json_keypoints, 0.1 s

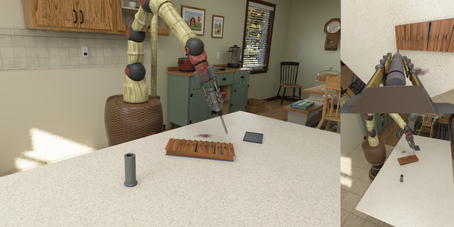R 648 45 223, 31 26 -91, -73 -55 -41, 32. Base. Camera 1314 -823 474, -72 63 -27, 65 76 2
{"arm": {"points": [610.3, 13.1, 332.3, 666.6, 58.9, 233.3, 629.0, 30.4, 212.2]}, "base": [0.0, 0.0, 0.000]}

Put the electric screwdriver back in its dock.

{"arm": {"points": [615.2, -31.6, 361.8, 656.3, 1.8, 253.7, 640.7, -8.5, 246.4]}}
